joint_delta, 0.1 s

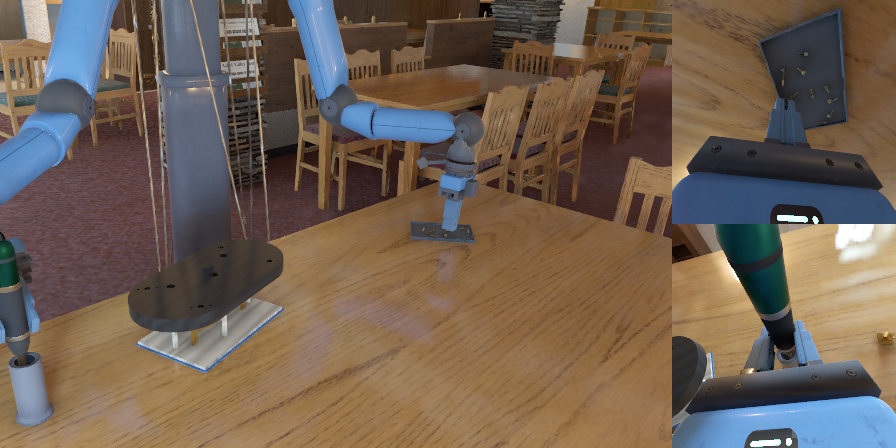R joints 33 29 54 60 -51 104, 703 -437 144, 84 26 -47, 29 -96 0, 30. L joints 37 11 83 4 -96 -6, 421 452 40, 2 -9 -100, -51 86 -9, 2. Torso joints 724. Base. Camera 1478 -371 573, -83 41 -38, 43 90 3

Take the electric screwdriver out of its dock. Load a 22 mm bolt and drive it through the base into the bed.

R501485587457460575470 L473489527571459610498 B500500500
